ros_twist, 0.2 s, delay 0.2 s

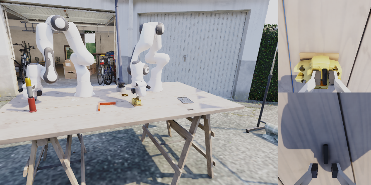R 183 -740 29, -4 -14 -99, -96 29 0, 26. L 423 40 58, -1 11 -99, 100 10 0, 15. Camera 1570 -379 448, -90 33 -28, 34 94 2

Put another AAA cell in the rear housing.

right_twist: {linear: {x: 0.000, y: 0.000, z: 0.000}, angular: {x: 0.00, y: 0.00, z: 0.00}}
right_gripper: {position: 0.026}
left_twist: {linear: {x: -0.019, y: -0.003, z: 0.014}, angular: {x: -0.24, y: -0.02, z: 0.00}}
left_gripper: {position: 0.015}
